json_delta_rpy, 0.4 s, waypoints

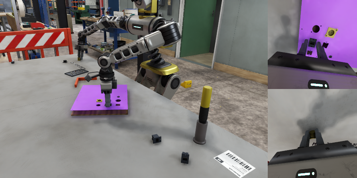R 255 -712 20, 23 13 -96, -46 89 0, 20. L 465 277 44, 0 -1 -100, -51 -86 0, 30. Base. Camera 838 1074 485, -50 -77 -39, -84 55 0

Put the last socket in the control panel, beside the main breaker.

{"right": {"position": {"x": 1.2, "y": 12.0, "z": 32.7}, "rotation": {"roll": 0.7, "pitch": 0.2, "yaw": 1.0}, "grip": 0.10}, "left": {"position": {"x": -2.9, "y": -12.8, "z": 30.5}, "rotation": {"roll": -1.3, "pitch": 0.8, "yaw": -2.0}, "grip": 0.27}, "base": {"forward": 0.1, "left": 0.0, "turn_left": 0.0}}
